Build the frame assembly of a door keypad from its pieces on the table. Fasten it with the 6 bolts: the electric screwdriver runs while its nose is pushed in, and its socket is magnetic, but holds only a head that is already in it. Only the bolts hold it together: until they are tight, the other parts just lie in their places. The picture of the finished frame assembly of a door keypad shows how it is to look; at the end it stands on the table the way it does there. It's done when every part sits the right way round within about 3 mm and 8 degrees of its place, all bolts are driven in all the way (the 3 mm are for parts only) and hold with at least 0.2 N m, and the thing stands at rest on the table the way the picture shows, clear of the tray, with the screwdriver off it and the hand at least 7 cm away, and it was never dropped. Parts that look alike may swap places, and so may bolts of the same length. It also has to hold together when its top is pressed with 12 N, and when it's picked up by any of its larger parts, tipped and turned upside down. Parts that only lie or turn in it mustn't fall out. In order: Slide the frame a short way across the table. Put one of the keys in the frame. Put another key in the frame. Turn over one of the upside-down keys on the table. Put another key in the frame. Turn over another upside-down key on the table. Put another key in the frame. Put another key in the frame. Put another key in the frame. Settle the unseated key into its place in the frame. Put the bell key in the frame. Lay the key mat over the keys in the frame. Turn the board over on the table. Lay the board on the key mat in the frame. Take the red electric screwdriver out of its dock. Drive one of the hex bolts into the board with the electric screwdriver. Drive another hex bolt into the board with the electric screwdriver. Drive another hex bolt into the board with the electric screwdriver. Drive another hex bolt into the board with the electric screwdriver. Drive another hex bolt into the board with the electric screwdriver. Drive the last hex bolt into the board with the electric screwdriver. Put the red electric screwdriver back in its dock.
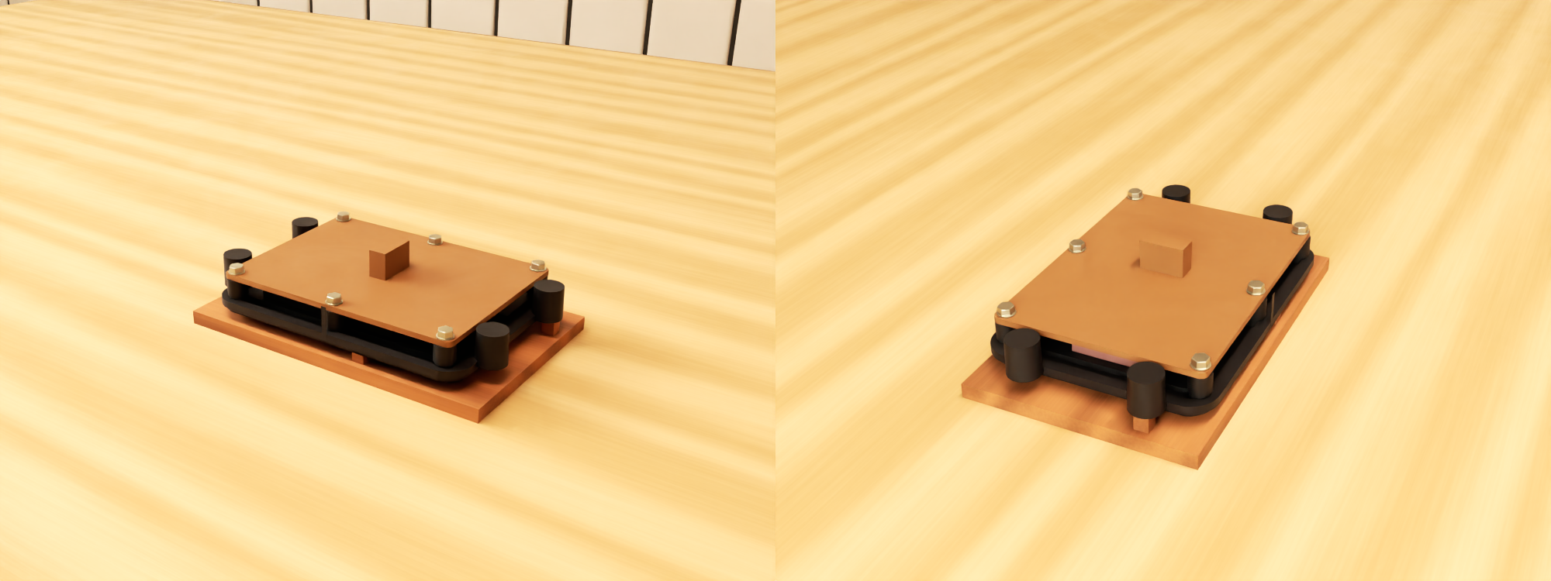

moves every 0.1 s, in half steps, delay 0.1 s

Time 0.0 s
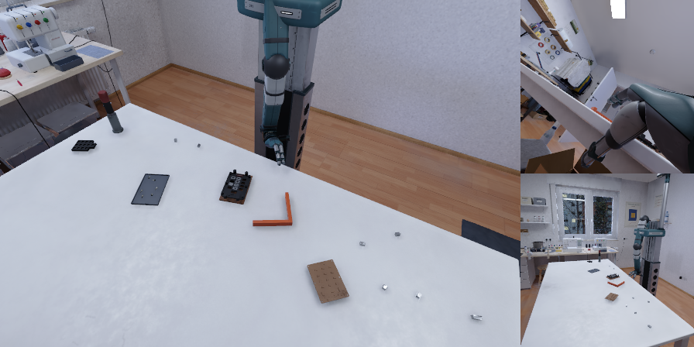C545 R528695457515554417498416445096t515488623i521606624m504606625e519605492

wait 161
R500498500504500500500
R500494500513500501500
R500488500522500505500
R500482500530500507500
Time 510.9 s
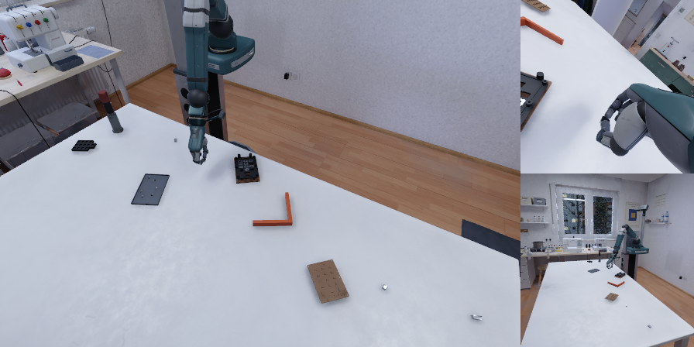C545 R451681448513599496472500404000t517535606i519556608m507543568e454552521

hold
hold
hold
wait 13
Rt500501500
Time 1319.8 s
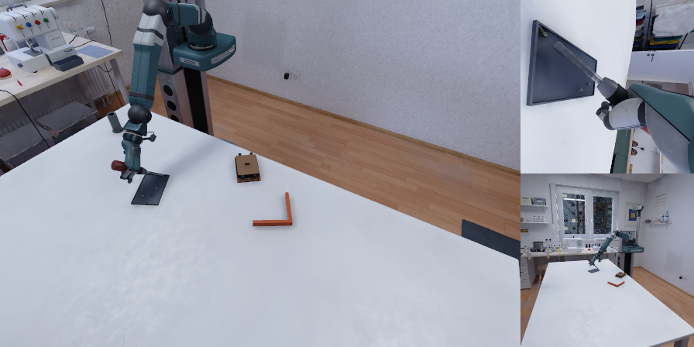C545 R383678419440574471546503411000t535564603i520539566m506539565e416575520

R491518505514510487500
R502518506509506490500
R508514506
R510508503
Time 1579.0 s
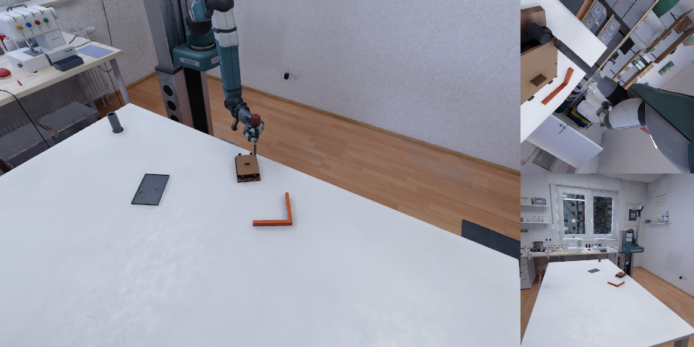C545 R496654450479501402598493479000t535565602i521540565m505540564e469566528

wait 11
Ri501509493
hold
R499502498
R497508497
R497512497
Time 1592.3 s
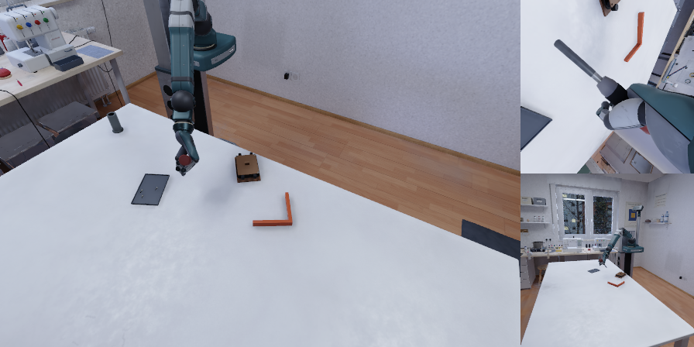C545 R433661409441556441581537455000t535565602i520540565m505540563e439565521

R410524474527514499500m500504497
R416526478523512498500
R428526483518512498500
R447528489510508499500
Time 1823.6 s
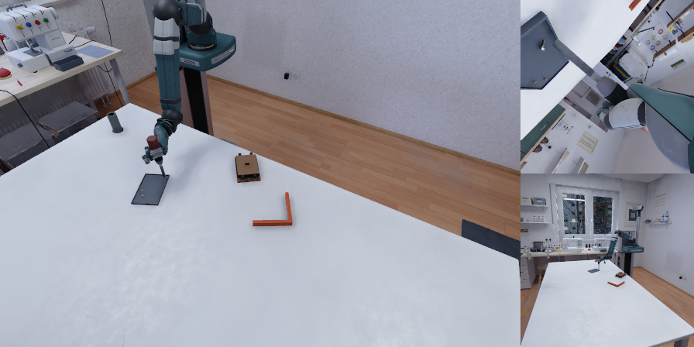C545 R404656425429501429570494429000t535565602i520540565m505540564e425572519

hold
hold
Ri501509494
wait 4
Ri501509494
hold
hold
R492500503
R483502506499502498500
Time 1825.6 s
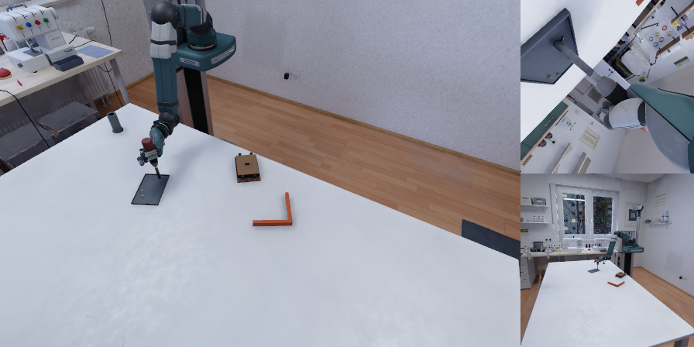C545 R398659426427501432568494427000t535565602i520540565m505540564e423575518

R502498493
hold
hold
R501498502500500500500
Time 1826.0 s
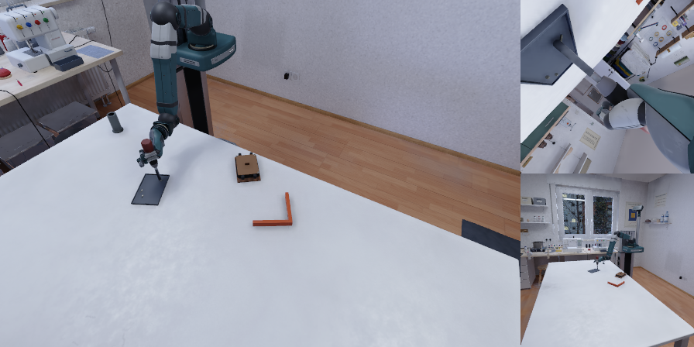C545 R398659424427502431568493427000t535565602i520540565m505540564e423576518

R500494500
R500490500
R504484501
R515484499502498499500
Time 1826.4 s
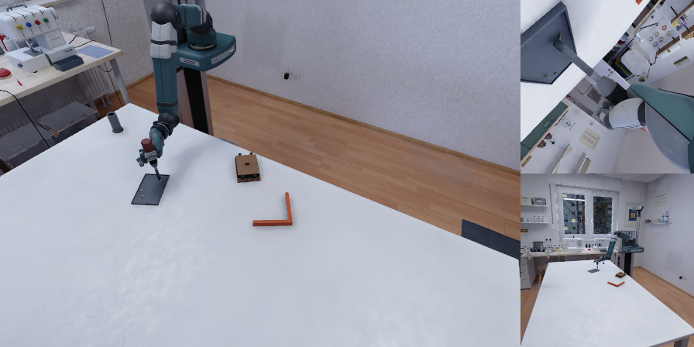C545 R398658424427501431568493427000t535565602i520540565m505540564e423575518

R521488499502496499500
R523492498499496498500i500509494
R516494499
R508496499m501505496
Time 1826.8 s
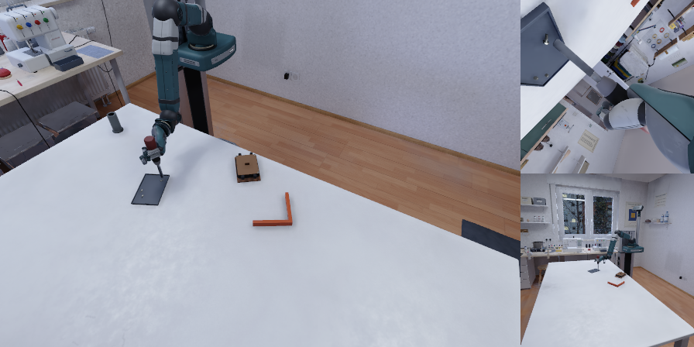C545 R402656424429501430570493429000t535565602i520540564m505540564e425573519

hold
hold
Ri502509494
hold
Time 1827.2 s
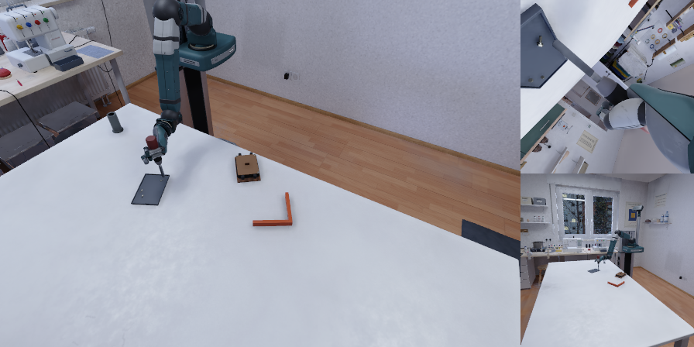C545 R403655424429501429570493429000t535565602i519540564m506540564e425573519

hold
hold
hold
Rm500506496
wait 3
Rm499506496
hold
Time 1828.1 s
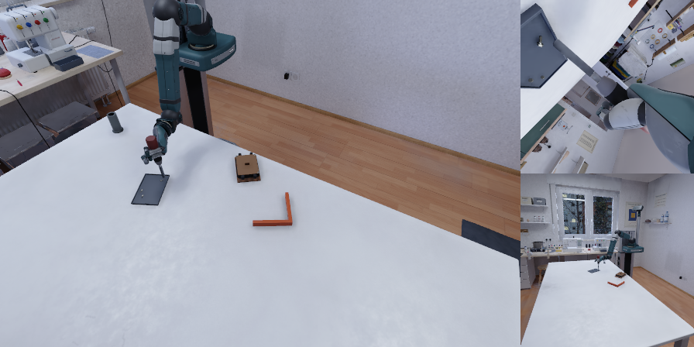C545 R403655424429501429570493429000t535565602i520540564m506540563e425573519

hold
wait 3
Rm501505496
hold
hold
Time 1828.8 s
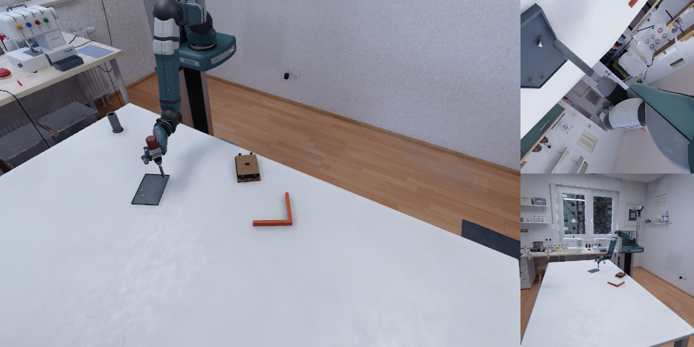C545 R403655424429501429570493429000t535565602i520540564m505540563e425573519

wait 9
R498500501
R489506498
R481510494500502500500
R483510495500502500500m500506497
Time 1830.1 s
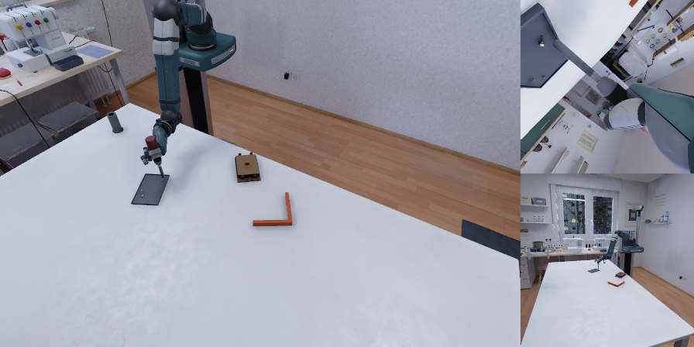C545 R402656424429501430570493429000t535565602i520540564m506540563e425573519

R491510499
R499506503501500497500
R503504508
R508502516i502509495
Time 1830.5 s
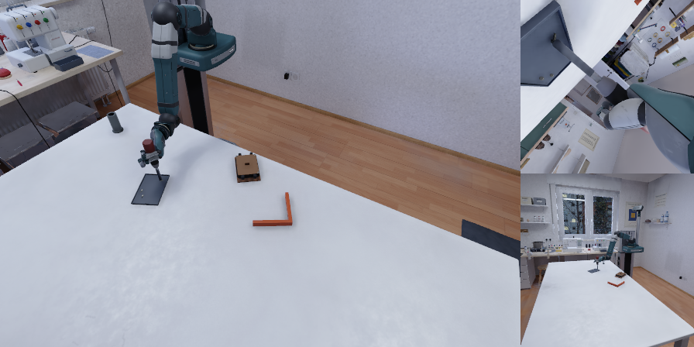C545 R400658423428501431569493428000t535565602i520540565m505540564e424576518

R512500521m500505496
R512498523500498500500
R512498521i501509494
R506500513
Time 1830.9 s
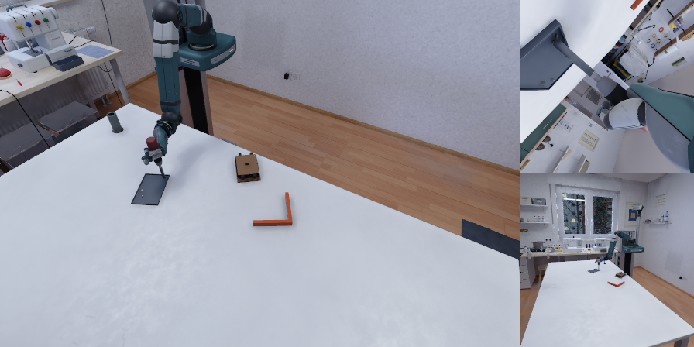C545 R402659427428501430570493429000t535565602i521540565m505540564e424574518

R501500504
R498496501
R498492501
R501490502i501509494
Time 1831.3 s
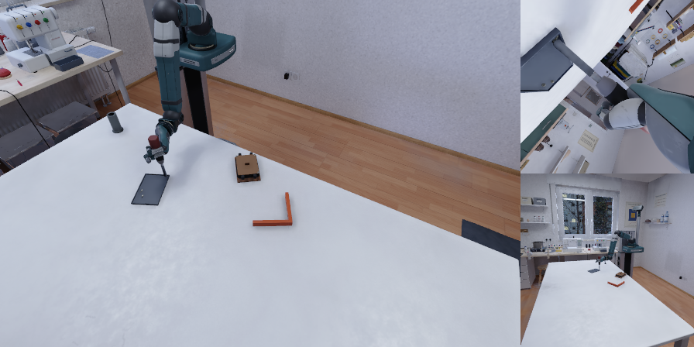C545 R403659429429501430570493429000t535565602i521540565m505540564e425573519

R503488501
R507490502
R512492504500498500500
R515496506
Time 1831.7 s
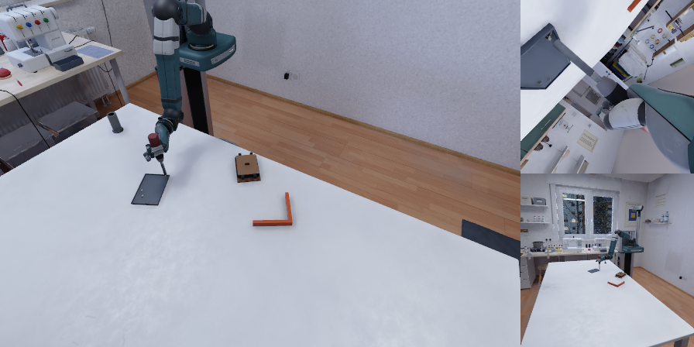C545 R403657429429501430570493429000t535565602i520540565m505540564e425572519

R513498506501498497500
R508498504
hold
R500500500500500500500
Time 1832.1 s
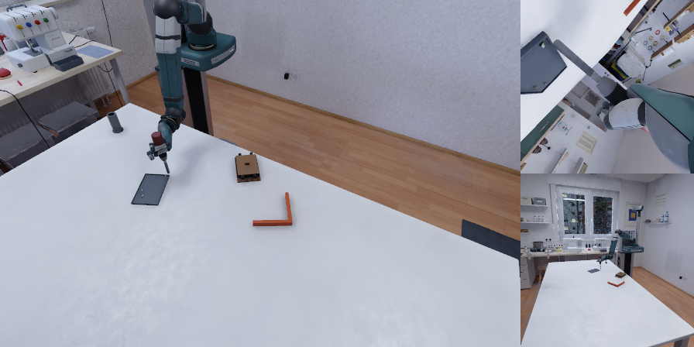C545 R406656430430502429571493430000t535565602i520540565m505540564e426571519

hold
hold
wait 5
Ri500509494
hold
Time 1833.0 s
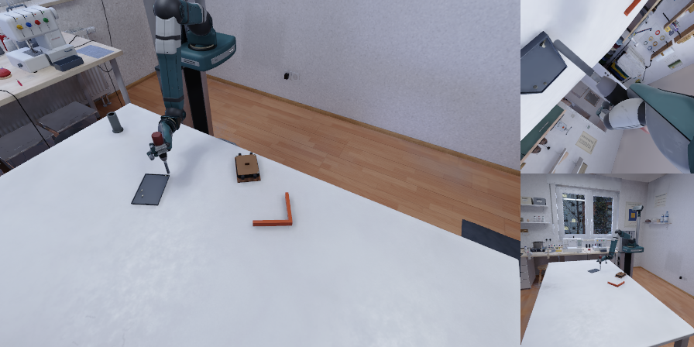C545 R406656430430501429571493430000t535565602i520540565m505540564e426571519

hold
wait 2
Ri502509494
hold
Rm500504496
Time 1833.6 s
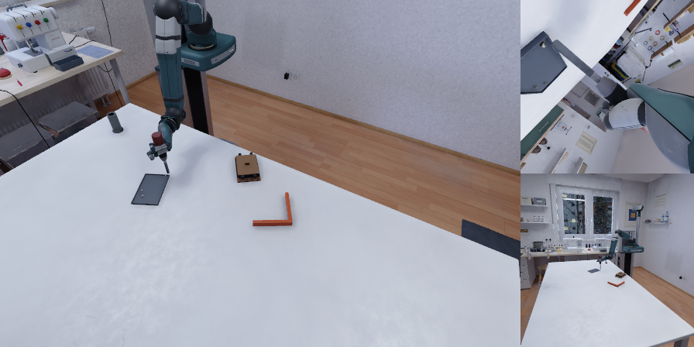C545 R406656430430501429571493430000t535565602i520540565m505540564e426571519

hold
hold
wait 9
R497498499501500497500
R490502495507502491500
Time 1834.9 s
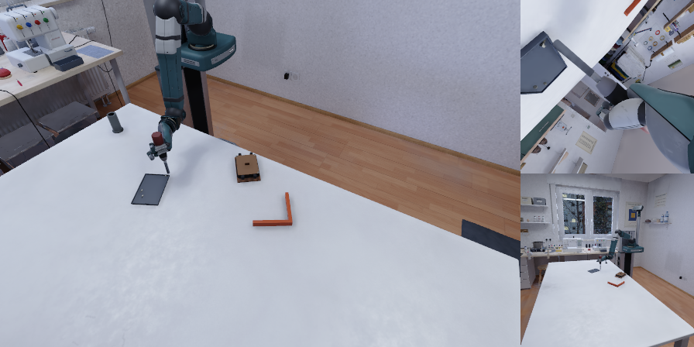C545 R406656430430501429571493430000t535565602i520540564m505540563e426571519

R479506488512504485500m501505496
R471510485516506480500
R468514481519506474500
R464518483520508472500
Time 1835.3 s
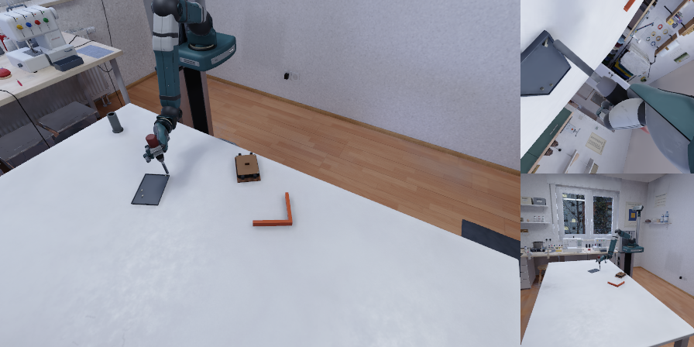C545 R402658428429513431569492428000t535565602i520540564m506540563e424569520

R463518485520510472500
R464520489520510472500
R467522490520512472500
R468524492518512473500m500505496
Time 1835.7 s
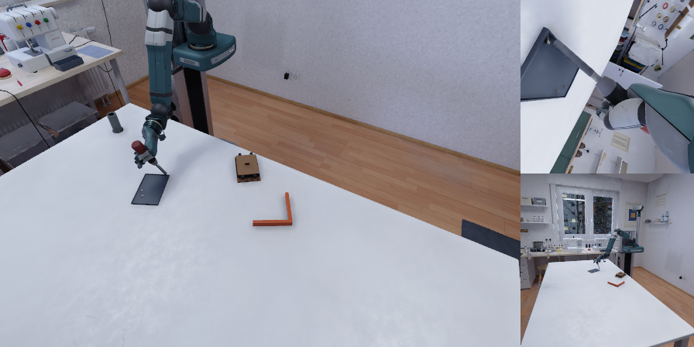C545 R394664425429537440561489422000t535565602i520540564m506540563e421568522

R470524493518512473500
R471526495518514473500
R472526499518514473500
R473528503518516473500
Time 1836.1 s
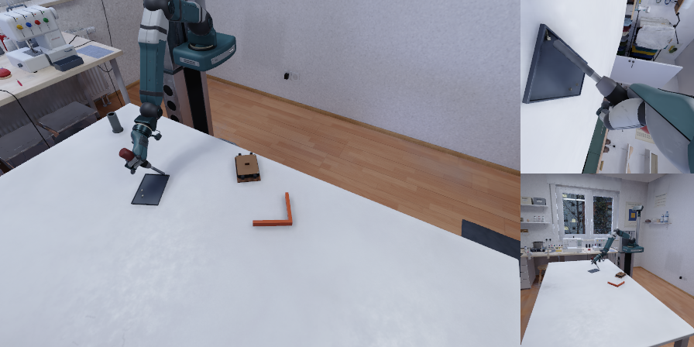C545 R386671423433558453551489415000t535565602i520540564m506540563e417569522

R474528505516516473500
R477526506517516475500m499505497
R479524507516516478500i502509494
R484522508512514481500
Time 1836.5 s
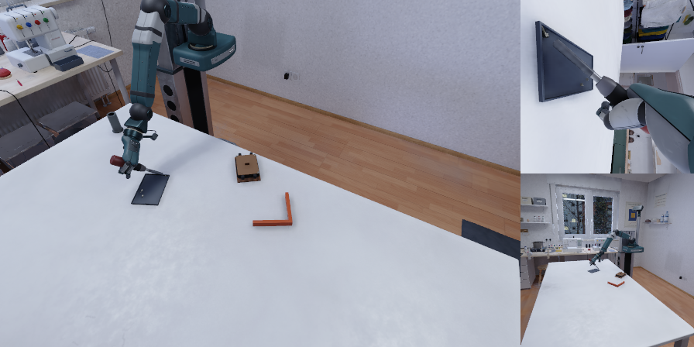C545 R380678425441575469538492408000t535565602i520540564m505540563e414571522

R490518508511512483500
R502516506507506489500
R510514505502502495500i501509494
R510508503m501505496
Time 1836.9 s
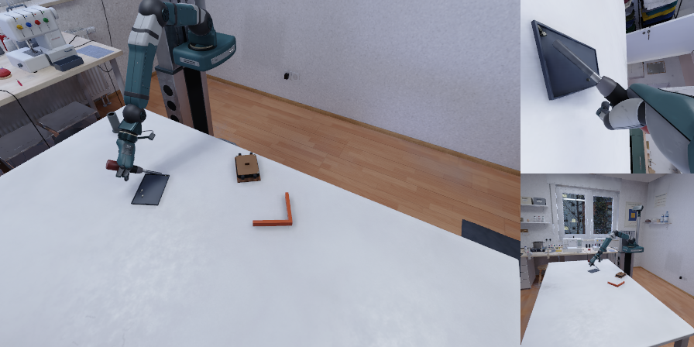C545 R378683427448583480529495405000t535565602i521540565m505540564e412574521

R504502501
hold
hold
hold
